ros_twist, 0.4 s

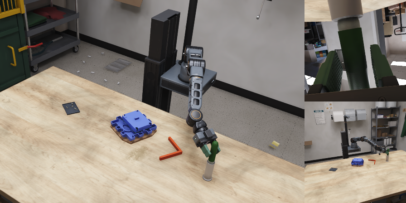R 476 -654 924, 78 -47 -42, 51 86 0, 44. Base. Camera 763 -1856 1964, -39 74 -55, 86 50 8

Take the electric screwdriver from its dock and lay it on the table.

twist: {linear: {x: 0.001, y: 0.000, z: -0.001}, angular: {x: 0.00, y: 0.00, z: 0.00}}
gripper: {position: 0.000}
cmd_vel: {linear: {x: 0.000, y: 0.000}, angular: {z: 0.000}}
